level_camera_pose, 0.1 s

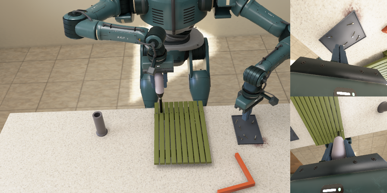R -12 787 887, 0 100 0, -100 0 2, 34. L 319 932 827, 0 100 0, -78 0 -62, 2. Base. Camera 986, -6 69 72, 100 8 0
R497697472500600500400500502034 L580733457500600500422500438002 B500500500

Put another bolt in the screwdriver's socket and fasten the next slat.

R497698472500600500400500502000 L580732457500600500422500438000
